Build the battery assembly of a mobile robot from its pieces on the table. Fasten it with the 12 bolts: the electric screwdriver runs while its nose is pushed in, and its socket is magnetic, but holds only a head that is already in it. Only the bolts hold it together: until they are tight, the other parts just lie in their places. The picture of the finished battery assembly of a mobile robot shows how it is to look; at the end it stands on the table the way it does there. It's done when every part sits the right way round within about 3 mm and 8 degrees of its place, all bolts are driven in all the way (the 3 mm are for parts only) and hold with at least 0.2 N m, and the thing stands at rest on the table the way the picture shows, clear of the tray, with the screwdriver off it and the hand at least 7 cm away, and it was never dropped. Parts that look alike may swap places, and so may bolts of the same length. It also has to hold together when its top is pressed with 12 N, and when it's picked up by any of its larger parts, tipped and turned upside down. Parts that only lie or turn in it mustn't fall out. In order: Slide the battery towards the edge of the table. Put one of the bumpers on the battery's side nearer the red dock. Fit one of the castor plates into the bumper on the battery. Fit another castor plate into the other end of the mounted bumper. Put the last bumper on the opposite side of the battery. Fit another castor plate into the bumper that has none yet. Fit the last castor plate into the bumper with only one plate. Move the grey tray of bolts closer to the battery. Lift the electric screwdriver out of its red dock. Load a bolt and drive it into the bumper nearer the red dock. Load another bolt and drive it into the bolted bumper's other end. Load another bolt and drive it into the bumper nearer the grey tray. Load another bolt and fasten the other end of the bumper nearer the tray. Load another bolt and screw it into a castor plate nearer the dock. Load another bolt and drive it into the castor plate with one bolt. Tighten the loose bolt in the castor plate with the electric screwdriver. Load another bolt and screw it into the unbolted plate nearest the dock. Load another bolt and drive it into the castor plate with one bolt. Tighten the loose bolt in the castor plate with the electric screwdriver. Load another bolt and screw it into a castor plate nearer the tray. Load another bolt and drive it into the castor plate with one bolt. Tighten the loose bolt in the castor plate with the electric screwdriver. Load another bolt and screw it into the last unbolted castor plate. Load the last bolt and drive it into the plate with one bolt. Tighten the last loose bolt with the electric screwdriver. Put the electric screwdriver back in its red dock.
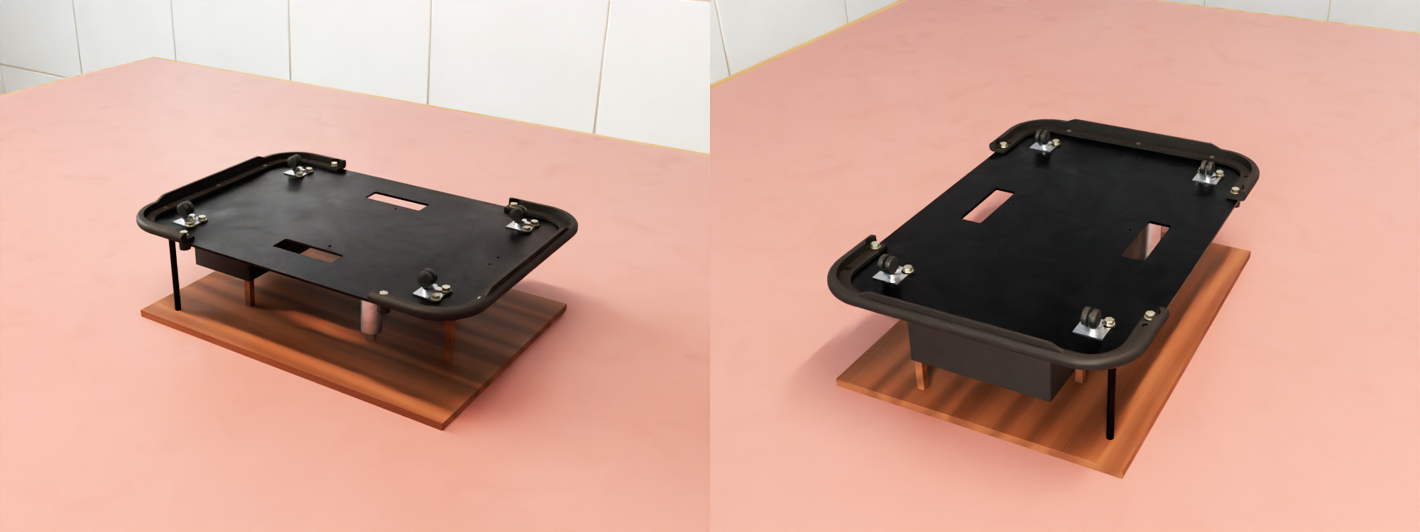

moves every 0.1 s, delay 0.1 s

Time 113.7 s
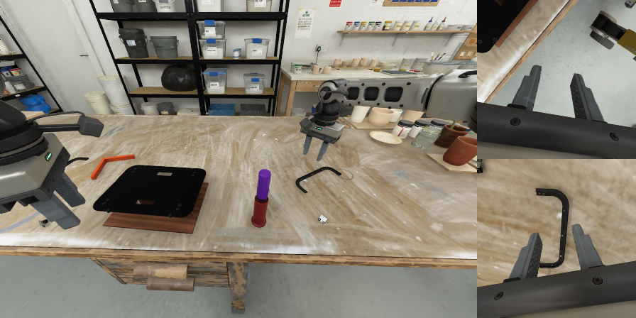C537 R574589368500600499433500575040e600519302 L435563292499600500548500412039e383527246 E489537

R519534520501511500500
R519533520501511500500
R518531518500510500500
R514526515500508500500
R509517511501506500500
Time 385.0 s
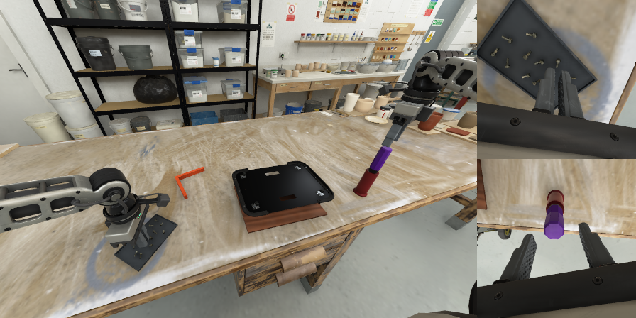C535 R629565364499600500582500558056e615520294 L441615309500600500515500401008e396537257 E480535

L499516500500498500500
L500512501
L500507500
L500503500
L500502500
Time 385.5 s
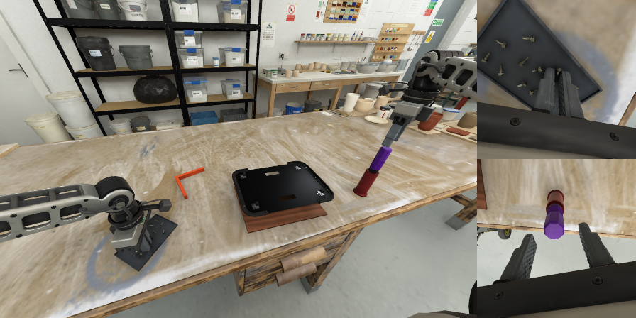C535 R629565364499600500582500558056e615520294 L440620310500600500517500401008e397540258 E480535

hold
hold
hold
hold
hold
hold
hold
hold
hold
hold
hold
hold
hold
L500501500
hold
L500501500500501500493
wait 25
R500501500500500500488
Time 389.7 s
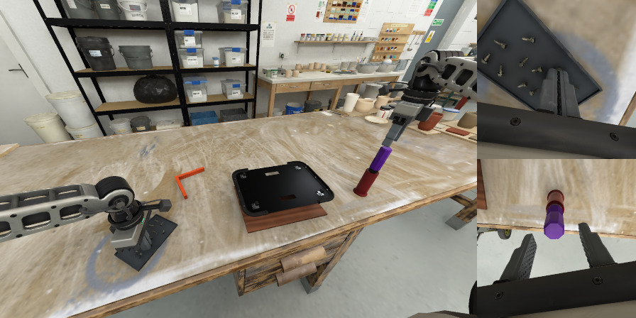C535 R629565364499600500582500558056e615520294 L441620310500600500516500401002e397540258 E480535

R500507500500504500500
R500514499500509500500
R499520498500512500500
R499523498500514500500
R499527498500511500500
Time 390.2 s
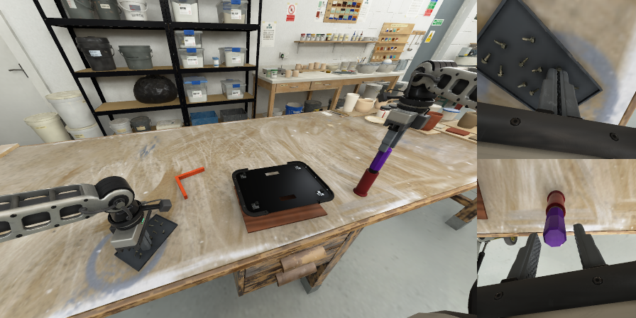C535 R629575364499600500591500541044e617523293 L441620310500600500516500401002e397540258 E480535

R499530498500505500500
R500530499500502500500e503513498
R500527500
R500520501
R499512501
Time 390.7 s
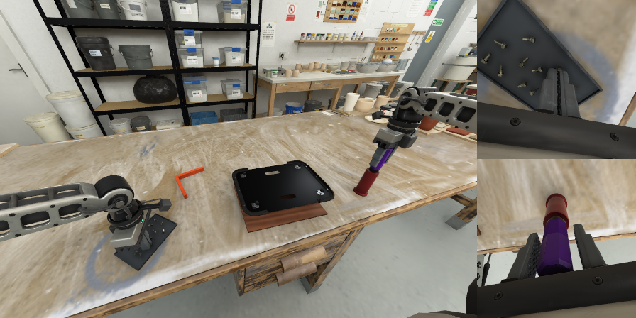C535 R628588363500600500592500538044e618528292 L441620310500600500516500401002e397540258 E480535

R500508500
R500506500
R500504500
hold
hold
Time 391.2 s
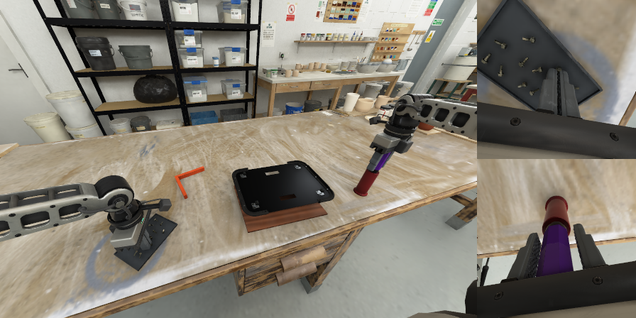C535 R628590363500600500592500538044e618528292 L441620310500600500516500401002e397540258 E480535

R500500500500500500460
R500500500500500500460
R500500500500500500468
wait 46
R500499500 L500499500
R500492500 L501489500500499500500
R500483500 L505477501501498498500
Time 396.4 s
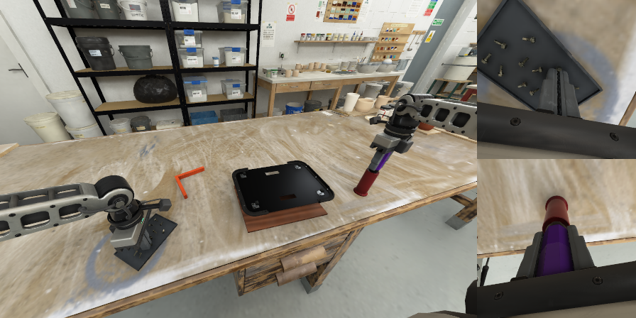C535 R628589363500600500592500538029e618528292 L441619309500600500516500401002e397539257 E480535

R500473500 L516476503503495493500e497490497
R500467500 L529482505505492488500
R500460500 L536487507506491486500
R500456500 L537489508506490485500
R499453500 L537488508506490484500
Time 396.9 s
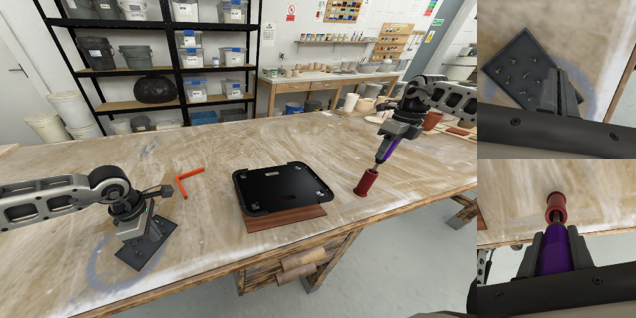C535 R629573363499600500592500538029e617524292 L454610312517598509529504404002e396539257 E480535

R495456499 L536488507506490485500
R480471496500499500500 L536488507507490485500
R465488492500498500500 L536488508507490485500e502505502
R457499490500497500500 L536488508506490485500
R455503489 L535487508506491485500
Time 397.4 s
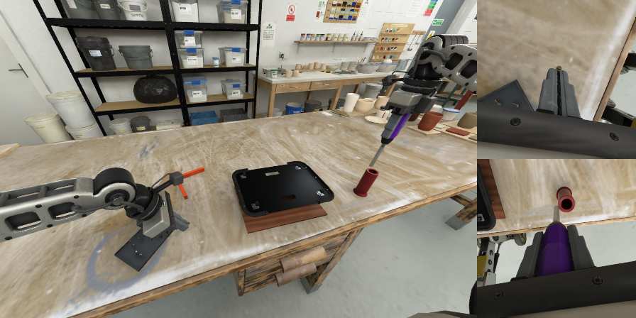C535 R616557360500600501591500541029e618521291 L476601317542586527550503413002e397541257 E480535

R454504489500498501500 L529489507505492488500
R454504490500497501500 L521492505504494491500
R454504490499497501500 L512495503502497495500
R453503490499497501500 L504498500501499498500
R454503489e495494505 L500500500
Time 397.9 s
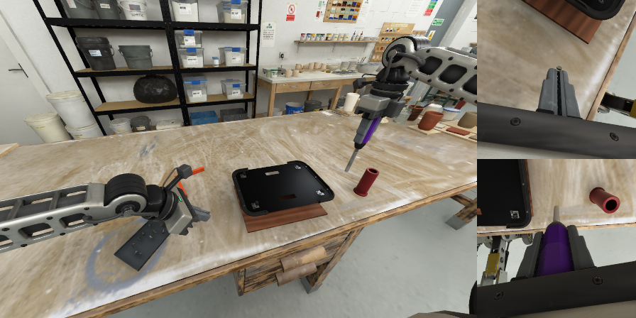C535 R593559355500600500589500545029e619523290 L485598319551578536557500418002e398545259 E480535

R455504489499498501500
R454503489498497503500
R453504489497497506500
R452504488496498508500
R452504488494498510500
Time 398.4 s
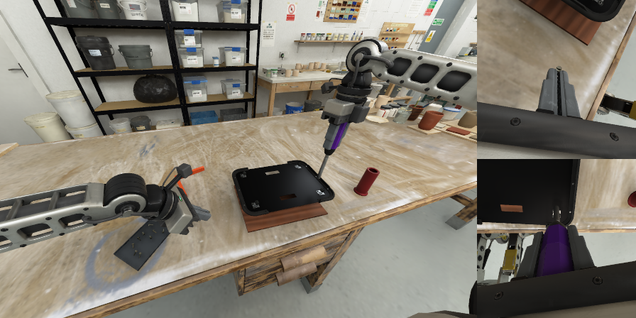C535 R568561349494600497587507549029e614519295 L485597319551578537558500418002e398545258 E480535

R451504488493497512500e488494512
R451503488492497514500
R452502487491498514500
R452502487491498514500
R451502488491498514500
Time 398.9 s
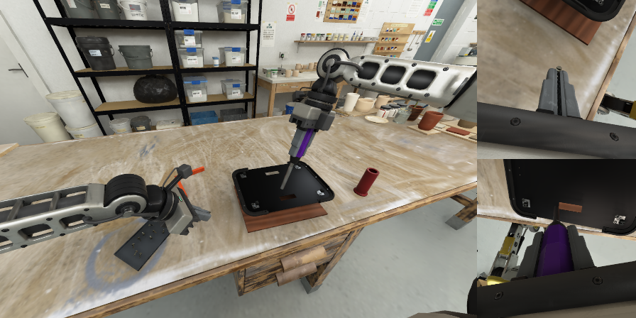C535 R542563342472594482580533550029e607518302 L485598319551578536558501418002e398545258 E480535

R451501488492498515500e485501513
R451501488492498515500
R453502488492498514500
R457505489493498512500
R463508489494499510500
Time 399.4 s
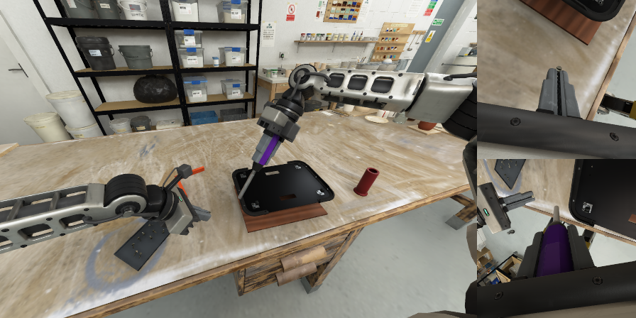C535 R516565335451581466566559546029e598520310 L485598319551578536558501418002e398545258 E480535

R473512490
R484514492499500503500
R493509495
hold
R500500500
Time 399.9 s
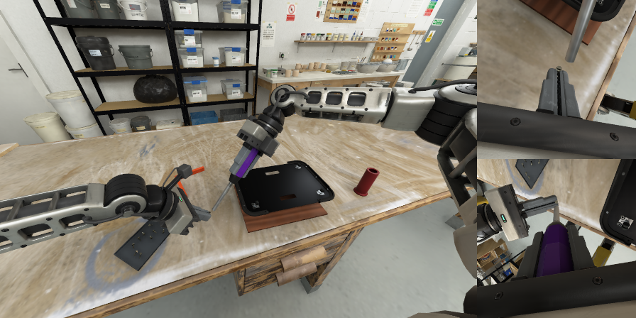C535 R505570331446575462561566544029e595523312 L485598319551578536558501418002e398545258 E480535

hold
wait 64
R499500501
R496503504
R495505504
R496504501
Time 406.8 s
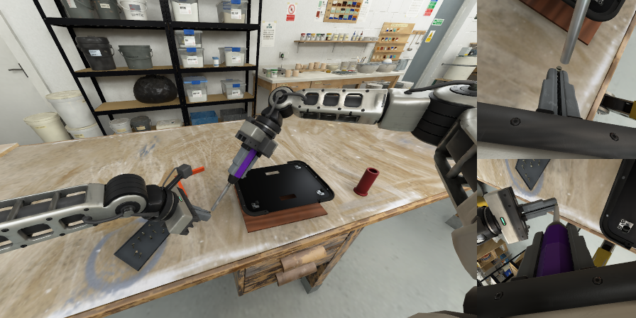C535 R504572332446575462561566543029e594524313 L485598319551578536558500418002e398545258 E480535

R497503499 L500499500
R497503498
R497503498
R497504497
R497505497e497498501
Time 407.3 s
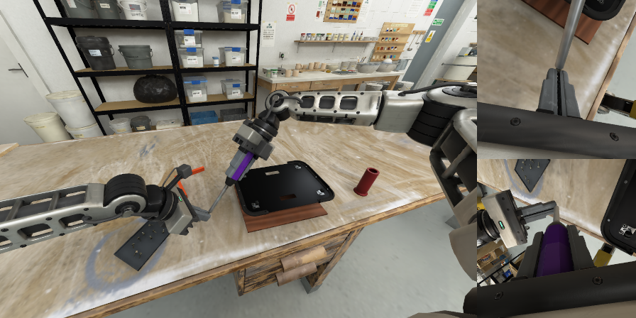C535 R503573331446575462561566544029e593524313 L485598319551578536558500418002e398545258 E480535

R496506496
R496505496 L502496501
hold
hold
hold
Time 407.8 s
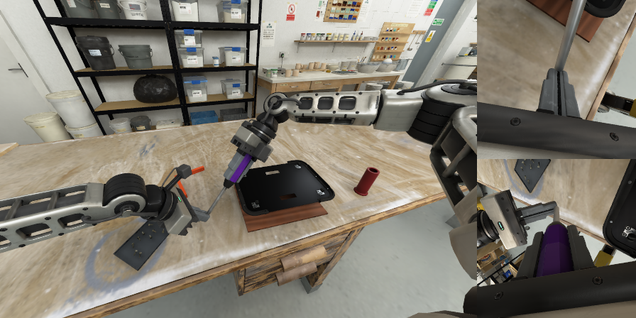C535 R502574331445575462561566544029e593523313 L485598319550579536558500418002e398544258 E480535

R498503499
hold
R500502499
R502498500
R502497500
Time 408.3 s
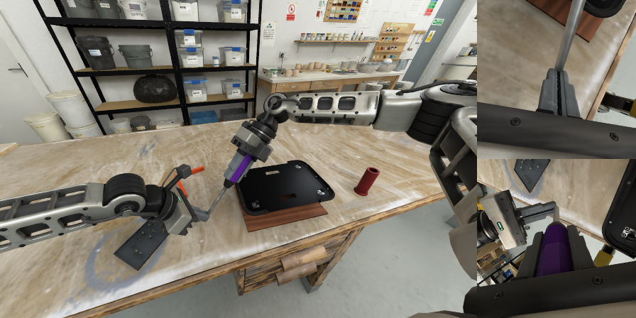C535 R502574331446575462561566543029e593523313 L485598319550579536558500418002e398544258 E480535

R501498500
hold
hold
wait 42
L501500500500500499514
hold
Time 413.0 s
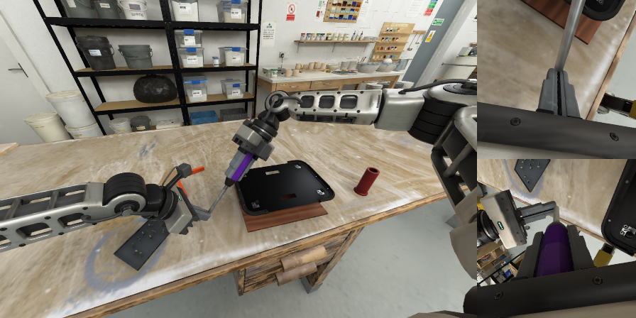C535 R503573331446575462561566543029e593523313 L485597319551578536558500418002e398544258 E480535

hold
hold
hold
R505493503 L499500500
R512485507500500499500
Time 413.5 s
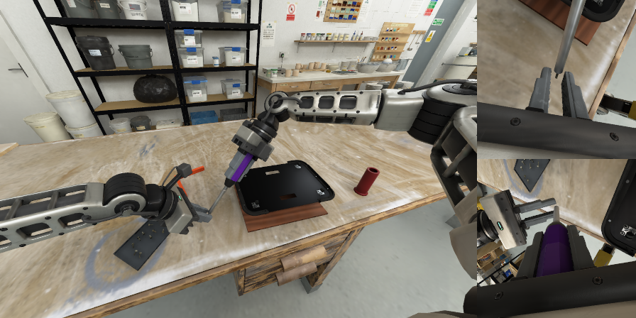C535 R503573331446575462561566543029e593523313 L485597319552578536558500418016e398545258 E480535

R522481507503500496500 L492497495500500501500
R532482503505500493500 L483493489501502501500e487490486
R540483500507500490500 L481495490501507503500
R543485499508500489500 L485501495502513506500
R544487500508500488500e521490483 L489505500502516507500
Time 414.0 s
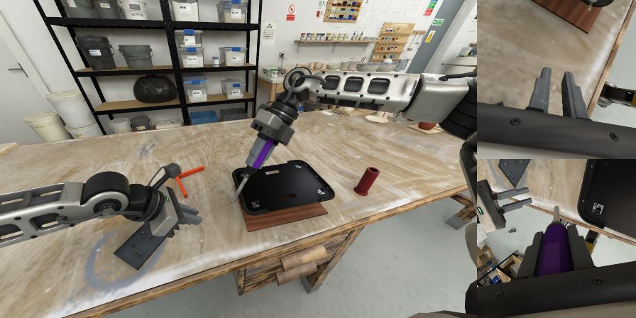C535 R523563333459587472571550550029e602518306 L478596316551580531546505411016e394541254 E480535

R545489501508500488500 L490506501502517507500
R546491501508500488500 L490507501502518507500
R547495501508500487500 L490507502502518507500
R547498501508499487500 L490506502503517507500
R547501502508499488500 L490507501503517507500
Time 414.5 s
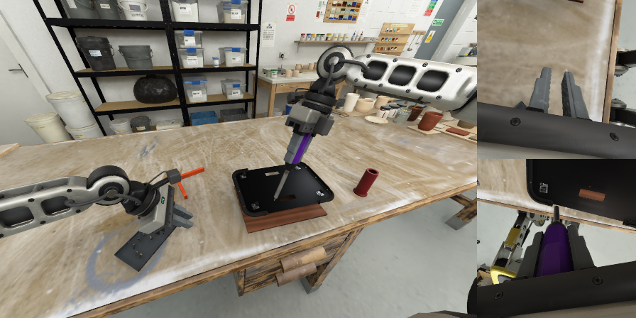C535 R546561334478596485579526556029e613519296 L473600316549585519517513402016e395542256 E480535

R547503502508500488500 L490507502503517508500
R547504503508500488500 L490506502503518508500
R541504503507500489500 L490506501502518507500
R532503502506500491500 L489506502502517507500
R520502501 L489506502503517507500
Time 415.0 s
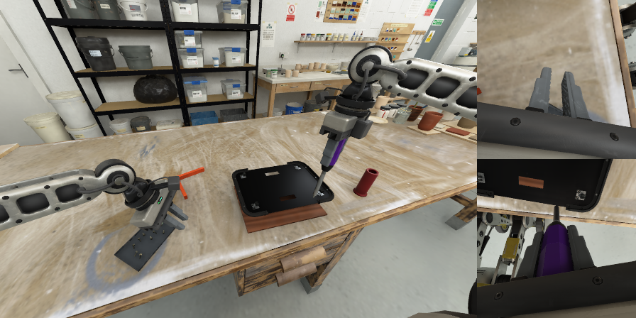C535 R569563335498600499582502558029e621525287 L467604317541591508482517403016e398542259 E480535

R508500500501500498500 L490506502503517507500
L489506502502517507500
L488506502502517508500
L489506503503517508500
L489506503503517507500
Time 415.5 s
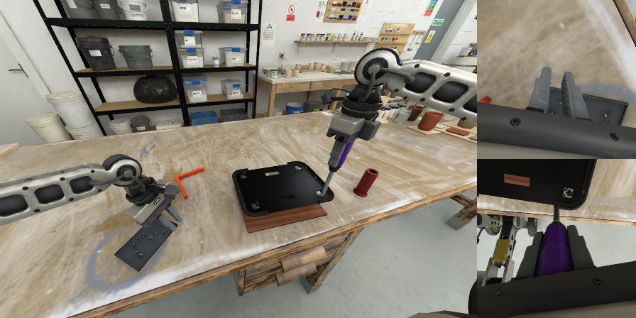C535 R571564335500600500582500558029e621526287 L461607319530595501449517415016e401541262 E480535

L489506503502517507500
L488506503502517507500
L489506503503517507500
L489506503503517508500
L488506503503517508500
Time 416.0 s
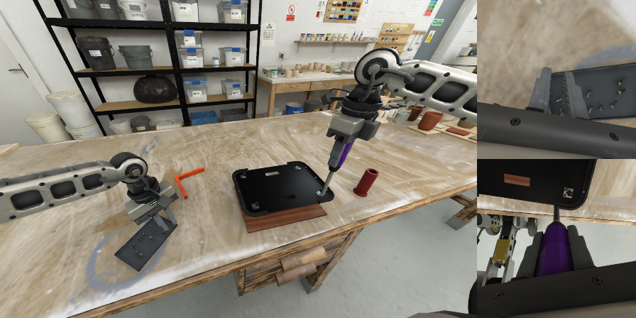C535 R571564335500600500582501558029e622526287 L455611320516599498423512437016e404541265 E480535

L488505503502517507500
L489505503502517507500
L489506503503517507500
L490505503502515506500
L492504503502512505500
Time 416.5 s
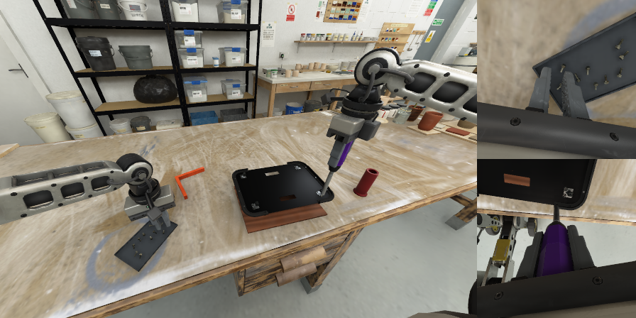C535 R571564335500600500582501558029e622526287 L448614322502600500406502467016e406540266 E480535

L495502502501507503500
hold
hold
L500500500500500500500
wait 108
L500500500500500500493
R500502500 L500505500500499500500
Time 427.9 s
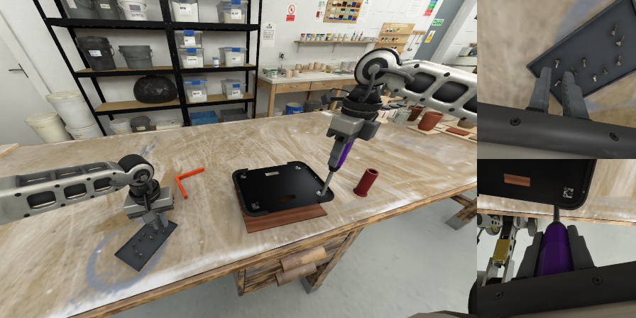C535 R571564335499600500582501558029e621526287 L448614322500600500404500471016e406540267 E480535

R501506501 L500512500500498500500
R501508501 L500515500
R500507500 L501513500
R500505500 L500508500
R500503500 L500503500501500500493
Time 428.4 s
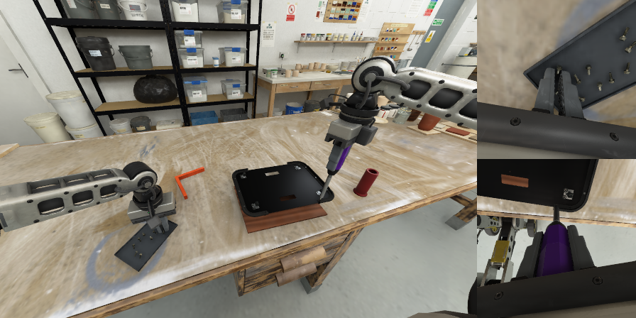C535 R571567335500600500582501558029e622527286 L448620323500600500405500470007e407543267 E480535

R500502500 L499501500
R500502500
hold
R500500500
R499500500
hold
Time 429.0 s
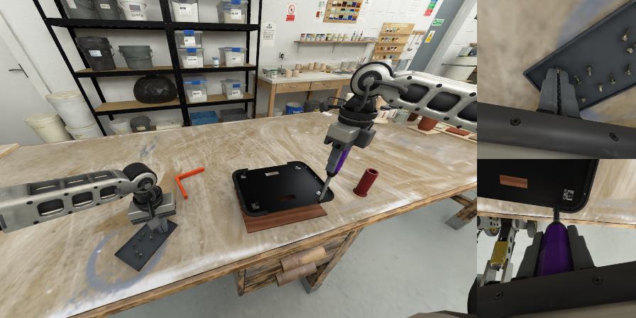C535 R571569335499600500582501558029e622527286 L448620323500600501405501470002e407543267 E480535

R500500499
R501500499
R501500500
hold
hold
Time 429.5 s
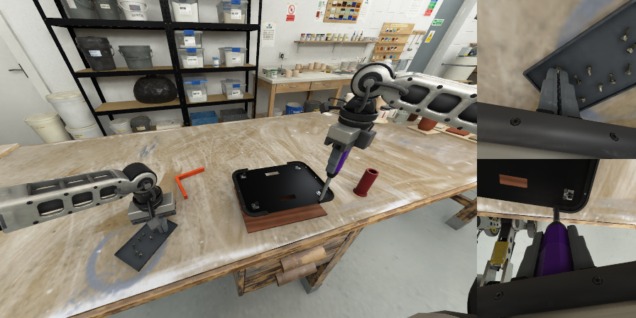C535 R571569335499600500582501558029e622528286 L448620323500600501405501470002e407543267 E480535

hold
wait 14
L500497500499499500500
L500485500
L503477500500496499500
L508482498499489496500
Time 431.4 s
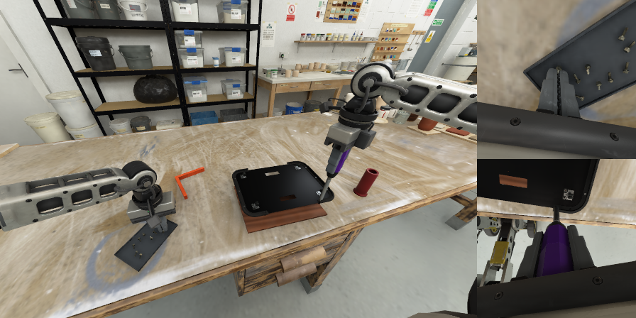C535 R571569335499600500582501558029e622528286 L448616323501600500405501468002e406541267 E480535

L513491497498485493500
L513494498497483493500
L513495498497483493500
L513496498498483493500
L513496497498483492500
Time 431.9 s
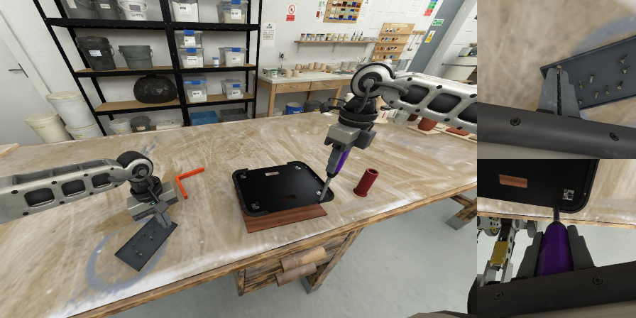C535 R571569335499600500582501558029e622528286 L454611321513599498419509442002e405541266 E480535

L513495498498483492500e497499497
L513495498498483493500
R500500500 L513495498497483493500
R500501500 L513496498497483493500
R499502500 L513495499498483493500
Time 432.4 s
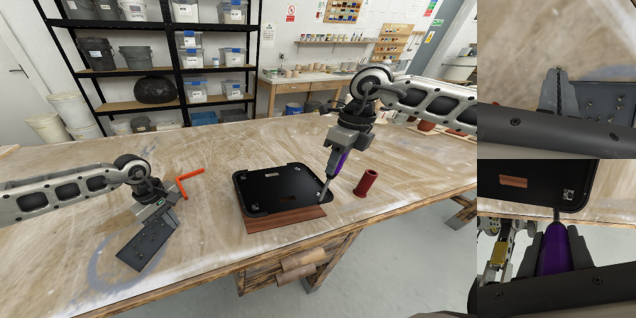C535 R571570335499600500582501558029e622528286 L461610320527596500444515418002e403543264 E480535

R499504500 L513495498498484493500
R500504500 L513494498498484492500
R500504500 L513494499498483492500
R500505500 L512495500498483493500
R500505500 L512496500497483493500
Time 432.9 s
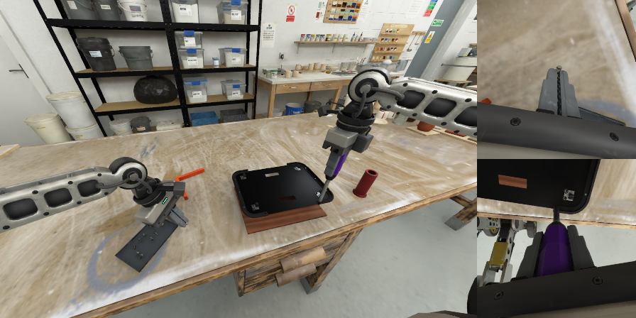C535 R571572335500600500582500558029e622528286 L469607320540591508478518404002e401545262 E480535

L513495499497483493500
L513495500498483493500
L512495500498483493500e496498497
L512495500497483492500
L512494500497483492500
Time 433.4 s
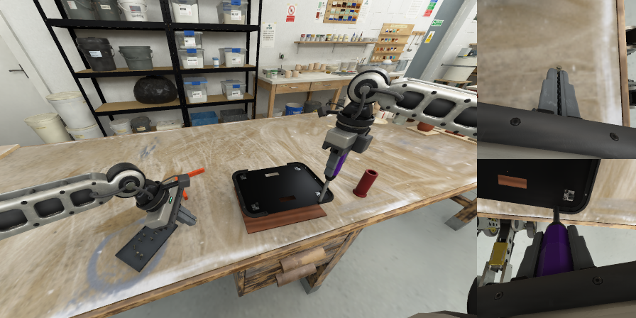C535 R571571335500600500582500558029e622528286 L475603319547587517509514401002e399544260 E480535

L512494500498483493500
L512495500498483493500
L512495500498483493500
L512494500497483493500
L511495500497484493500
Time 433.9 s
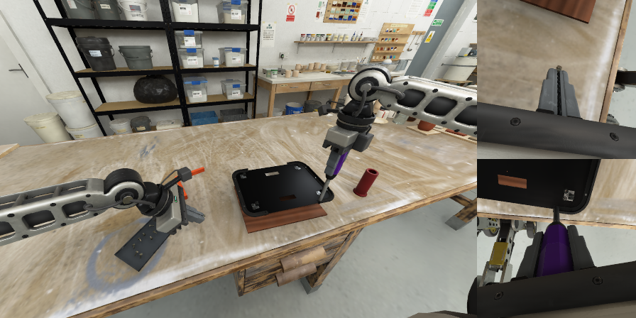C535 R571571335500600500582500558029e622528286 L482600319551581529542506409002e398544259 E480535

L509496500498487494500
L506497500499491496500
hold
L501500500500499500500
hold
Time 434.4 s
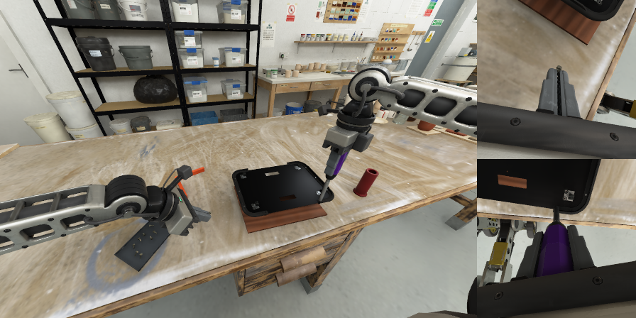C535 R571571335500600500582500558029e622528286 L485598319552578536557500418002e398545259 E480535

hold
hold
hold
hold
R500504501 L500500501
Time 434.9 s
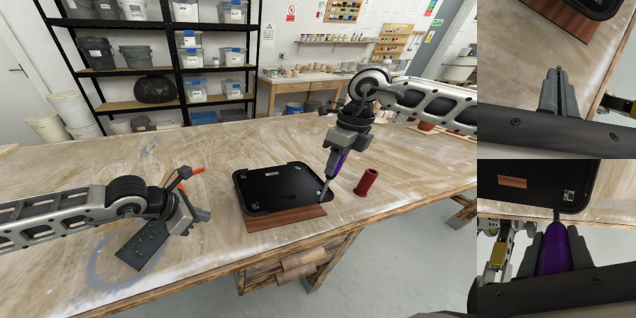C535 R571571335500600500582500558029e622528286 L485599319551578536557501418002e398545259 E480535

R500505501
hold
R500504500
hold
hold
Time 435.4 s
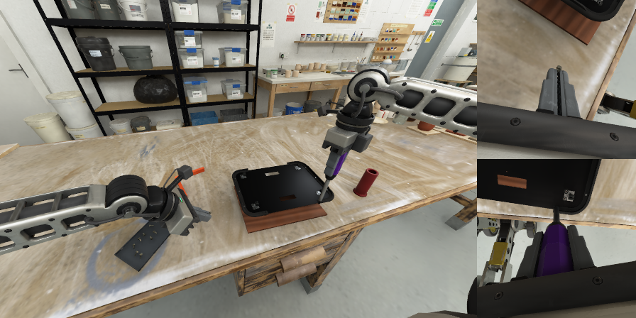C535 R571571335500600500582500558029e622528286 L485598319551578536557501418002e399545259 E480535

hold
hold
hold
hold
hold
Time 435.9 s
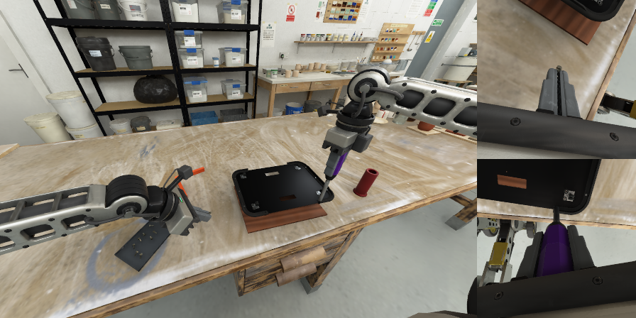C535 R571571335500600500582500558029e622528286 L485598319551578536557501418002e399545259 E480535

hold
hold
hold
hold
hold
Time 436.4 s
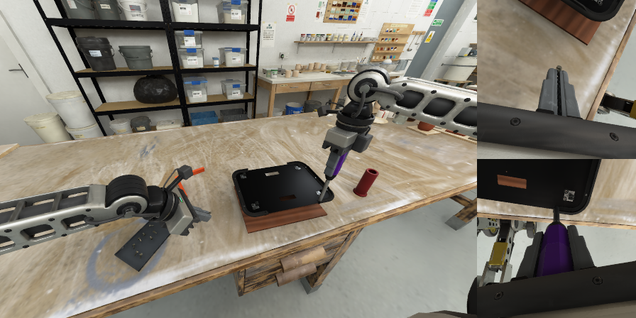C535 R571571335500600500582500558029e622528286 L485598319551578536557501418002e399545259 E480535

hold
hold
hold
hold
hold
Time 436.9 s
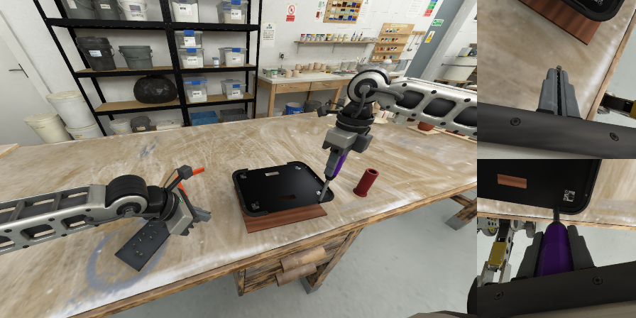C535 R571571335500600500581500558029e622528286 L485598319551578536557501418002e399545259 E480535

hold
hold
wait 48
R500501500
R500495500
R500487500
